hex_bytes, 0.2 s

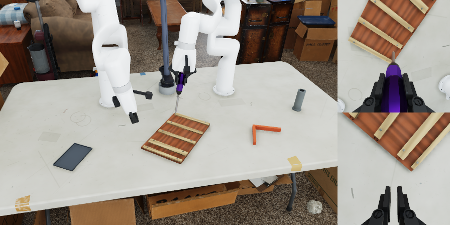R -152 723 1028, 23 97 4, 19 -1 -98, 10. L 56 619 1179, -13 99 -8, -99 -13 -8, 27. Camera 861, 0 56 83, 100 0 0

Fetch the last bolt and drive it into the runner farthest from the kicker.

64480574980E696806E336887FB8348E47F074CFBA
